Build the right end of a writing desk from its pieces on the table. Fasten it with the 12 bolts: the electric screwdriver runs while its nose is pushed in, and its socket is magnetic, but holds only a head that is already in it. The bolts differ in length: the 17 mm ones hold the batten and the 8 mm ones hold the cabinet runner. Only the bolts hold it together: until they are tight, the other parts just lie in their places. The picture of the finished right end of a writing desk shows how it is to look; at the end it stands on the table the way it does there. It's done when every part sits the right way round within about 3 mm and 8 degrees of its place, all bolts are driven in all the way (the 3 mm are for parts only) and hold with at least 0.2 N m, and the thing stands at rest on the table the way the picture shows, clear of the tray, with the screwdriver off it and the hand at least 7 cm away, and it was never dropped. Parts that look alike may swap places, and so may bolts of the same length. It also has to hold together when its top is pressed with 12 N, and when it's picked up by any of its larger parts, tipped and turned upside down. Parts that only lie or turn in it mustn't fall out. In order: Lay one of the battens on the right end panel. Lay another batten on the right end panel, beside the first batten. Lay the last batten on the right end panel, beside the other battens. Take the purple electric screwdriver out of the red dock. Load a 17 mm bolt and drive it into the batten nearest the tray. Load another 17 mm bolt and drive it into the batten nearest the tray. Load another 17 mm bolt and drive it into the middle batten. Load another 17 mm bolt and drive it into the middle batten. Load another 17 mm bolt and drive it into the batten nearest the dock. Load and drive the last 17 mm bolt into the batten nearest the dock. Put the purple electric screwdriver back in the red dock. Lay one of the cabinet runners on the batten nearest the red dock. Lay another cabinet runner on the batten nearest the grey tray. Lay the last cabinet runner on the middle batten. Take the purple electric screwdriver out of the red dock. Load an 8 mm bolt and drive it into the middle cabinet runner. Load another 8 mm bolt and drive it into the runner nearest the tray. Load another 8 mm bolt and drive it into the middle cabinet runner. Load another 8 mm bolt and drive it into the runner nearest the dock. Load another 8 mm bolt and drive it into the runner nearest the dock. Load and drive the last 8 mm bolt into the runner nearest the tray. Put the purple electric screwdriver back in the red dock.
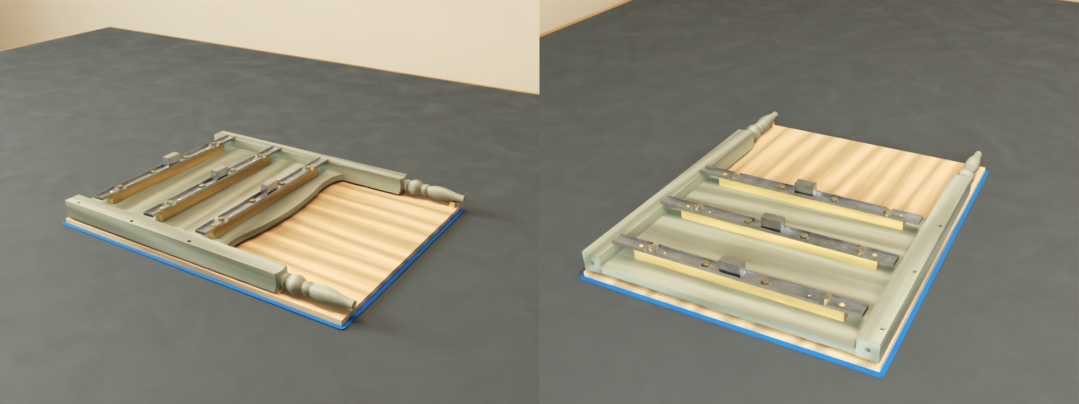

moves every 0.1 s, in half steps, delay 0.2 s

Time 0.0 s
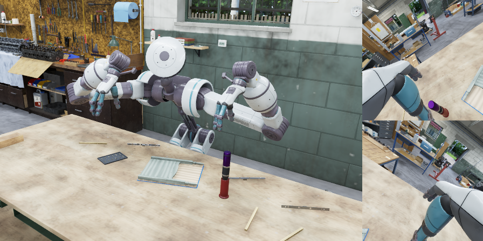C519 R412618633500600500443500418119t521487652i530630654m506630655e350622718 L551618594500600500557500582119t521514652i530370654m506370654e630647658

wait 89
R500502500 L500502500
hold
Re499494506
hold
Re498488510
hold
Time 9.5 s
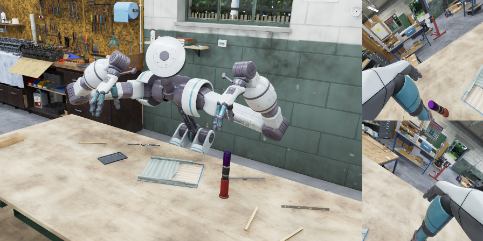C519 R412618633500600500443500418119t521487652i530630654m506630655e350621719 L551618594500600500557500582119t521514652i530370654m506370654e630646659

Re500486511 Le500494509
Re499488513
R500500500e498482514 L500500500
hold
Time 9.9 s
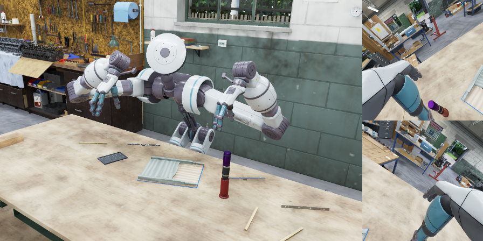C519 R412619633500600500443500418119t521487652i530630654m506630655e350620720 L551618594500600500557500582119t521514652i530370654m506370654e630646660

Re499486513 Le500496511
Re500480515 Le498492514
Re499476517 Le497490516
Re500482515 Le494494517
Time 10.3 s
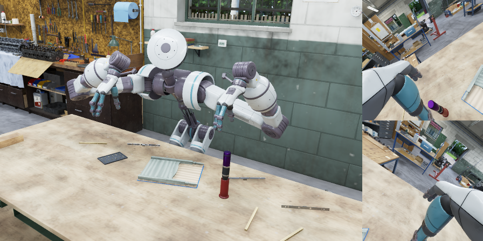C519 R412619633500600500443500418119t521487652i530630654m506630654e349615723 L551618593500600500557500582119t521514652i530370654m506370654e630644663

Re499480517 Le494494517
Re501480518 Le496492518
Re501478518 Le495490520
R500502500e501476518 Le495490520
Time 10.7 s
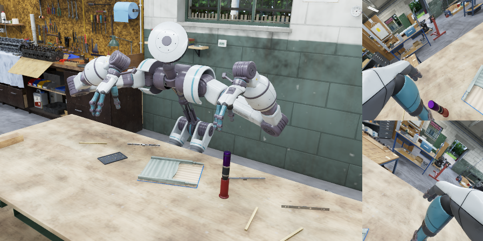C519 R412619633500600500443500418119t521487652i530630654m506630654e349611726 L551618594500600500557500582119t521514652i530370654m506370654e629643666

Re503476519 Le493490521
Re503474519 Le492490523
Re504474520 Le494488524
Re504472521 Le493486525
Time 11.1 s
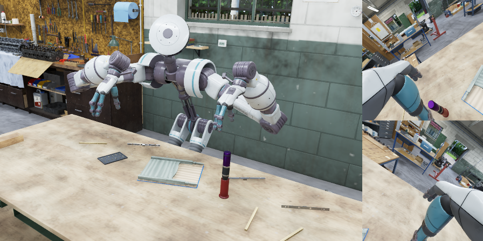C519 R412619633500600500443500418119t521487652i530630654m506630654e349605730 L551618594500600500557500582119t521514652i530370654m506370654e629640670

Re505472522 Le493486525
Re505470522 Le491486525
Re506472520 Le492486523
Re508472521 Le494486524
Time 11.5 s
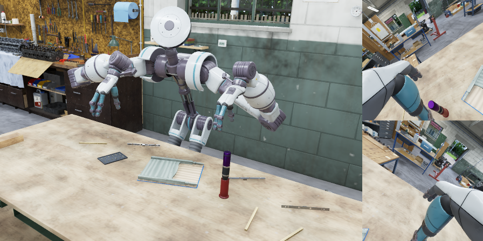C519 R412619633500600500443500418119t521487652i530630654m506630654e349601733 L551618594500600500557500582119t521514652i530370654m506370654e628638673

Re507472519 Le495484522
Re507472519 Le495486520
R500498500e506474516 Le496488518
R500496500e506476516 L500498500e495488515
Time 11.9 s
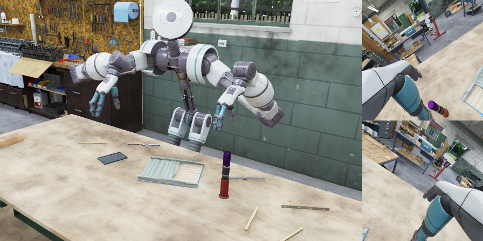C519 R412619633500600500443500418119t521487652i530630654m506630654e351593738 L551618594500600500557500582119t521514652i530370654m506370654e626635679

Re507478514
R500498500e506480511
R500496500e506482511 L500496500
hold
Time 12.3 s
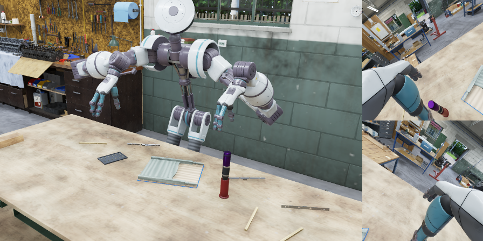C519 R412619633500600500443500418119t521487652i530630654m506630655e353588741 L551618594500600500557500582119t521514652i530370654m506370654e626632682

Re504488506
R500500500
hold
R500500500
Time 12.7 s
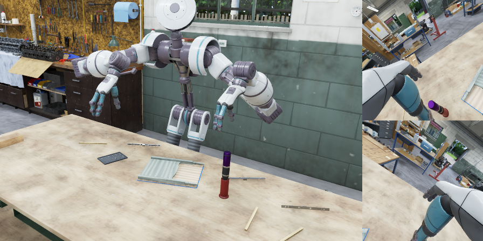C519 R412620633500600500443500418119t521487652i530630654m506630654e353587742 L551619594500600501557499582119t521514652i530370654m506370654e625632683

hold
hold
hold
hold
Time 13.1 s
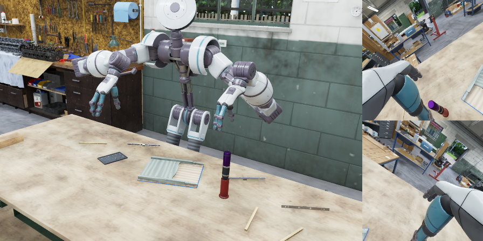C519 R412619633500600500443500418119t521487652i530630654m506630654e353586742 L551618594500600500557500582119t521514652i530370654m506370654e625631683

hold
Li499500500m500506500
Li496500500m500535495
Li494500499m501565470
Li493500499m502564449
Lm503540446
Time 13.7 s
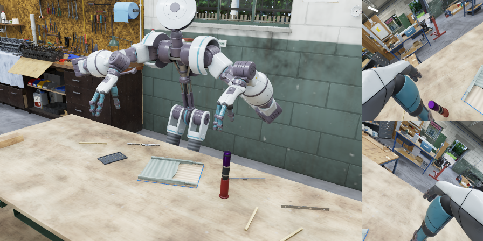C519 R412619633500600500443500418119t521487652i530630654m506630654e353586742 L551618594500600500557500582118t521514652i529371654m506380654e625631683

Lm502514466
hold
Lm500501496
hold
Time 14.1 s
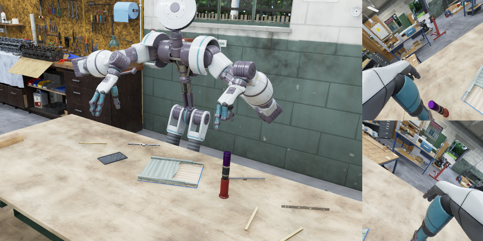C519 R412619633500600500443500418119t521487652i530630654m506630654e353586742 L551618594500600500557500582086t521514652i522371653m508445597e625631683

Lm500500499
Ri498500500m500485500
Ri495500500m500452488
Ri493500499m502430459
Ri494500499m503442442
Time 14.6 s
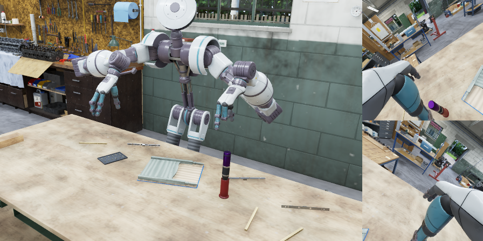C519 R412618633500600500443500418119t521486652i529630654m506622655e353586742 L551618594500600500557500582085t521514652i522370653m508446593e625631683

Rm503471452
hold
Rm500499493
Rm500500497
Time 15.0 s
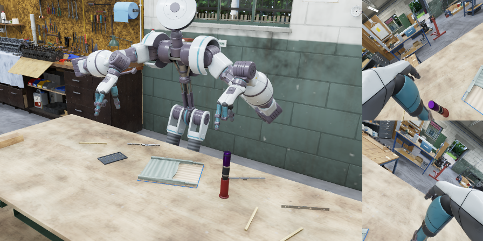C519 R412618633500600500443500418085t521486652i522629653m509555597e353586742 L551618594500600500557500582085t521514652i522370653m508446593e625631683

hold
Rm500500499
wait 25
B500499500
B499496500
R499500502 B497493500
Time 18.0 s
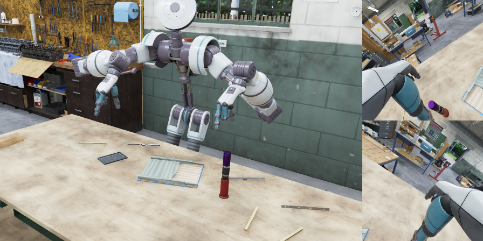C519 R412618633500600500443500418086t521486652i522629653m508555593e353586742 L551618594500600500557500582085t521514652i522370653m508446593e625631683

B495490500
B494486500
B493483500
B492480500
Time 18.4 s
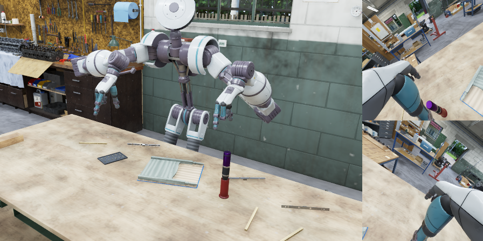C519 R409618636500600500443500418086t521486652i522629653m508555593e351586746 L549618597500600500557500582085t521514652i522370653m508446593e623631687

B490477500
B489474500
B488472500
B488469500
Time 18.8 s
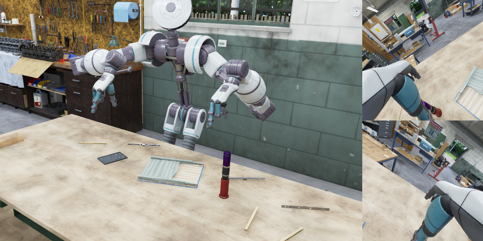C519 R404619645500600500443500418086t521486652i522629653m508555593e345586755 L543618606500600500557500582085t521514652i522370653m508446593e617631696

B487467500
B486465500
B485464500
B484463500
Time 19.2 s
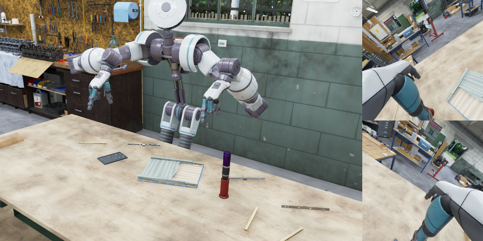C519 R395619658500600500443500418086t521486652i522629653m508555593e337586767 L535618618500600500557500582085t521514652i522370653m508446593e609631708

B484462500
B484461500
B484460500
B483459499
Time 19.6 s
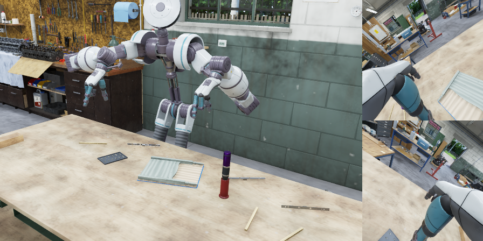C519 R386618673500600500443500418086t521486652i522629653m508555593e328586782 L526618633500600500557500582085t521514652i522370653m508446593e600631723

B483460499
B484460500
B484461500
B484462500
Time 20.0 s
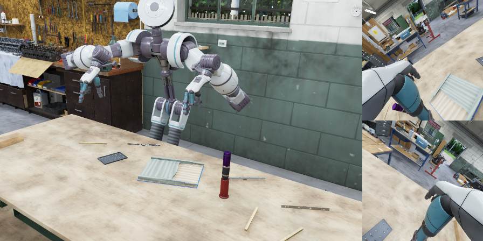C519 R375618688500600500443500418086t521486652i522629653m508555593e317586798 L515618649500600500557500582085t521514652i522370653m508446593e589631738

B485464500
L500500500 B486465500
B486466500
B487468500
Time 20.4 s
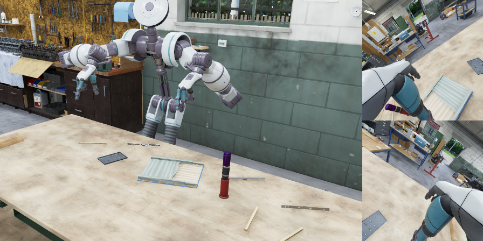C519 R366618703500600500443500418086t521486652i522629653m508555593e308586812 L506618663500600500557500582085t521514652i522370653m508446593e580631752

B488471500
B489473500
B490476500
B491479500
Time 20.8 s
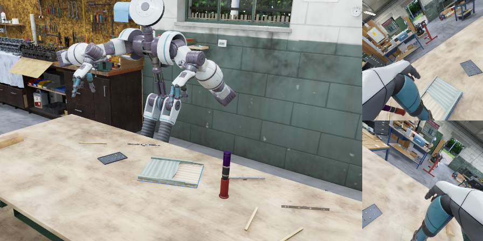C519 R359618713500600500443500418086t521486652i522629653m508555593e302586821 L499618674500600500557500582085t521514652i522370653m508446593e574631761

B492482500
B494484500
B495488500
B496491500
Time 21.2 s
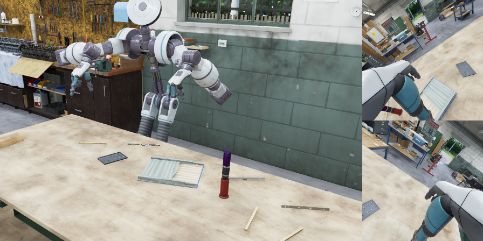C519 R354618721500600500443500418086t521486652i522629653m508555593e297586829 L494618681500600500557500582085t521514652i522370653m508446593e569631770

B498495500
hold
hold
hold
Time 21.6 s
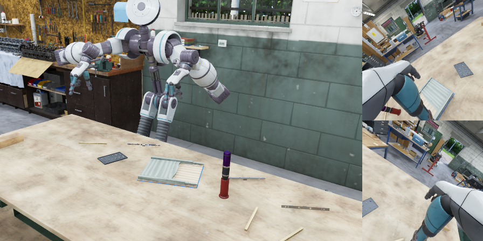C519 R352618724500600500443500418086t521486652i522629653m508555593e294586833 L492617684500600500557500582085t521514652i522370653m508446593e566631774

hold
hold
hold
hold
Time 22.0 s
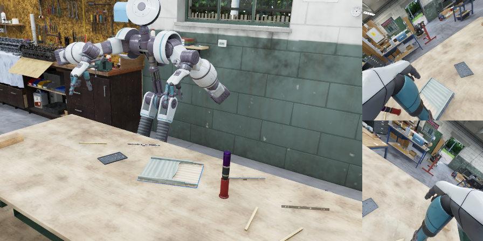C519 R353618723500600500443500418086t521486652i522629653m508555593e294586833 L492618684500600500557500582085t521514652i522370653m508446593e566631773

hold
hold
hold
hold
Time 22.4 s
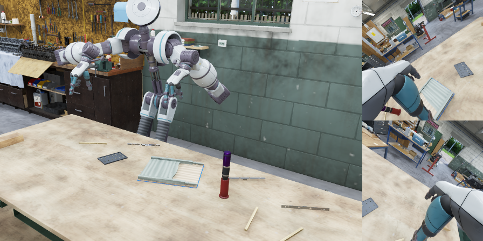C519 R353618724500600500443500418086t521486652i522629653m508555593e294586833 L492618684500600500557500582085t521514652i522370653m508446593e566631773

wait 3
R499500502t500502501i499490502 L498498499t500498501i500509502
R496496505t500506501i499487502 L495492502t500494501i500513502
R488496512t500509501i500485501 L488486503t500491501i500515501
R477504527500502500500t500511501i500488500 L473490507500498500500t500489501i500512500
R466518542t500511501i500489500 L453504512500496500500t500489501i500511500
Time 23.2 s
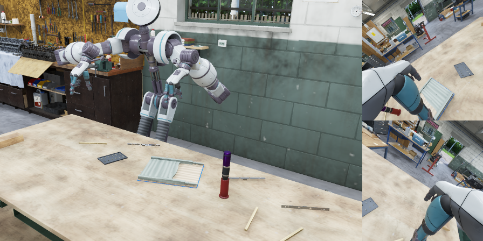C519 R352618724500600500443500418078t521489652i521619654m508555593e294586833 L491617684500600500557500582077t521511652i522381654m508446593e566631773

R454534554500504500500i500490497 L435524517500494500500i500511498
R445546563500506500500t500504498i501489491e468518580 L424540518500494500500t500496499i500511492
R442554566t500506499i502490486 L418554522500494500500t500494499i502511486
R444556567500504500500t500509500i503490484 L416560521500492500500t500491499i503509483
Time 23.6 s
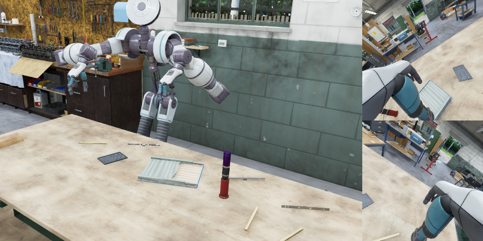C519 R342624735500600500441499419056t522502654i522602651m508555593e288589847 L479621687500600500554500584056t522498654i522398652m508446593e565630770

R445558567501506498500t500509499i502491489e478518593 L416562521499492502500t500491499i503509489
R443558568501506498500t500510493i501490495 L416562521499492502500t500491494i501509494e460534491
R439558567500504500500t502512485i501490499 L413562522499494502500t501490487i501510499
R441560568500504500500t502512481i501489500 L413564522500494500500t502489482i501510500
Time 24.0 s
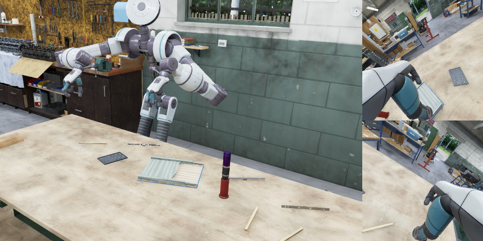C519 R332635748500600500438500421041t522511653i525590636m508555593e284593862 L463632691500600500549500587041t522489653i525409636m508446593e561633768

R442558566500506500500t502510486i501495500 L413562522498492499500t502490485i501505500
R442558566500506500500t501509493i501495500e495500590 L413560522498492499500t501490492i501505500
R441558568500504500500t500509498 L414562520499494502500t500490497
R443556568500504500500i500498500 L415562519499494502500t500492499i500503500
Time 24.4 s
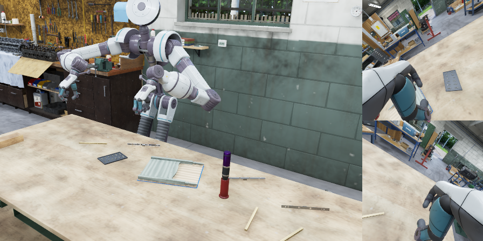C519 R317649763500600500435499424020t524527634i526580635m508555593e281595887 L442647696501600500543500590021t524474634i526419635m508446593e546643764

R445556569500506500500t500507500 L416562521500492500500t500494500
R443556568500506500500t500503500 L416560521500492500500
R441556568500504500500t500503500e506484579 L416562521500492500500t500498500
R444556565500504500500t500503500 L416564521497492501500t500497500
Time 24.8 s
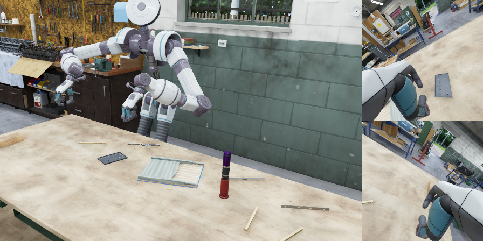C519 R305661778499600500432499426011t524535633i526578635m508555593e281595906 L424660700500600501539499592011t524465634i526422635m508446593e531653764

R449550558500504500500t500501499i500498499 L416564521497494501500t500497500
R461542548500504500500t501505497i501493497m500500497 L414562520500494500500t500499499i500502499
R472528533t501510496i502489495m500499496 L414562520500492500500t501495497i501506497m500500497
R482518520500502500500t500501501i500502501m500500499 L414562520497492501500t500499500i500499500m500500499
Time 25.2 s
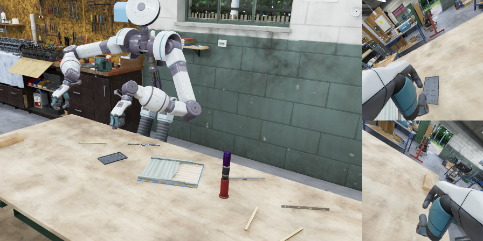C519 R294671790499600500431499428007t524538632i527576634m509554592e283592919 L406673704500600501534499594008t524463634i526422635m508446593e515662767

R491508509m500500503 L416562521497492501500i500498501m500500501
Rm500500503 L420562521500492500500m500500502
Rm500500502 L428554518500494500500
L441544515499496502500
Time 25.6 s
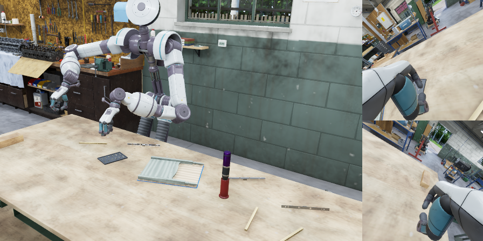C519 R292674793499600500430499429006t524539633i527577635m509554592e283591922 L388687708500600501528499596007t524461633i527422635m508446593e498669771

L457532511499496502500
L475520506e480502504
L490508502
L497502501
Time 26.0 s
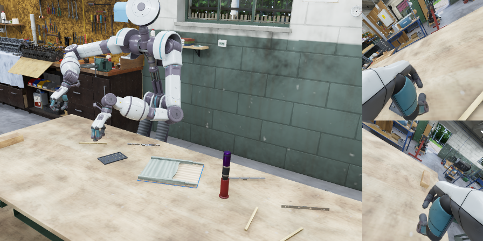C519 R292674793499600500430499429007t524539633i527578635m509554593e283591922 L378693711500600501525499597007t524462634i527422635m508446593e490671774

hold
hold
hold
hold
hold
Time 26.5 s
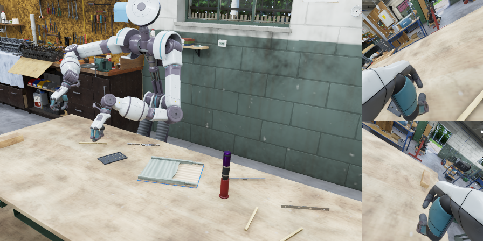C519 R292674793499600500430499429007t524539633i527578635m509554593e284591922 L377694711500600500525500597007t524462634i527422635m508446593e490671774

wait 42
Lt506497501i499494503m500500502
Lt533482501i498471511m499498521
Lt554461492i501438508m497458557
Lt554442475i505415485m497393550
Lt527433461i509436479m499371511
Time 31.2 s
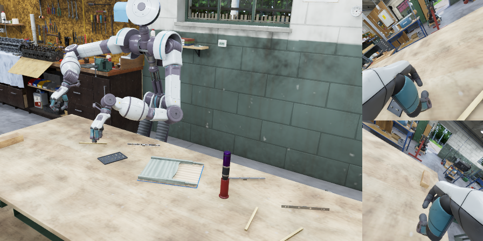C519 R292674793499600500430499429007t524539633i527578635m509554593e284591922 L378694711500600500525500597009t554447636i524394647m507443618e490671774

Lt495442461i510467482m501402476
Lt484465476i508488490
Lt488486491i505493493m500489489
Lt495496499i502494493
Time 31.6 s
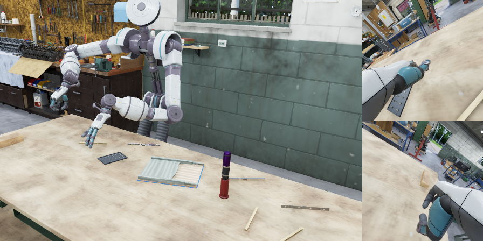C519 R292674793499600500430499429007t524539633i527578635m509554593e284591922 L377694711500600500525500597034t578376593i536329626m506313629e490671774

Lt499498499m500499499
L500500504t498499500
L500502515500502500500t501501500i500499500
L499504532500504500500t501501501
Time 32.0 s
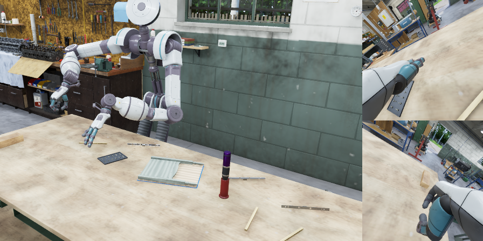C519 R292674793499600500430499429007t524539633i527578635m509554593e284591922 L378694711500600500525500597034t574372591i538323619m506310626e490671774

L498508554500506500500t499500500
L495512574500508500500
L494516592500510500500t498499500
L493518602500510500500e518516539
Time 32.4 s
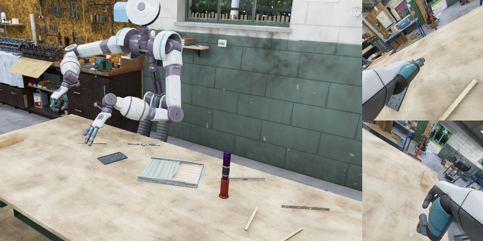C519 R292674793499600500430500429007t524539633i527578635m509554593e284591922 L377695722500600500529500596035t572372592i538322619m506310626e492673778

L493520607501512498500
L494520605501512498500
L497520604501512498500t501501500
L498518598500510500500
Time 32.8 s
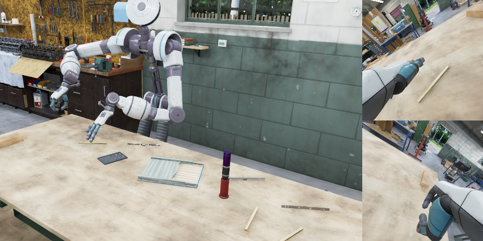C519 R292674793499600500430499429007t524539633i527578635m509554593e284591922 L375700744500600500537500593035t573372592i538323620m506310626e495677788

L496524586502508501500t499500500e513510534
L495530568503508499500
L497530545
L498528528
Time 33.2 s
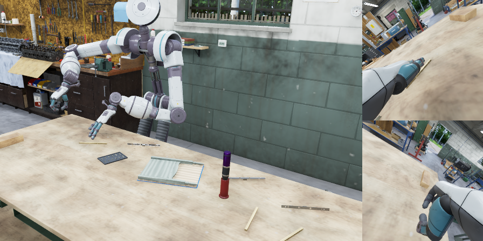C519 R292674793499600500430499429007t524539633i527578635m509554593e284591922 L375704762500600500543500590035t573372592i538323620m506310626e498679795

L499522513
L498512504
hold
L500502500
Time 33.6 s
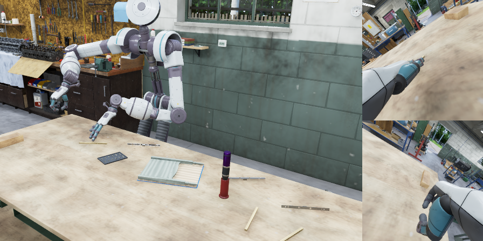C519 R292674793499600500430499429007t524539633i527578635m509554593e284591922 L374709766501600500544500590035t572372592i538323620m506310626e499680798

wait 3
L500502500
L500506500
L500508500
L500508500
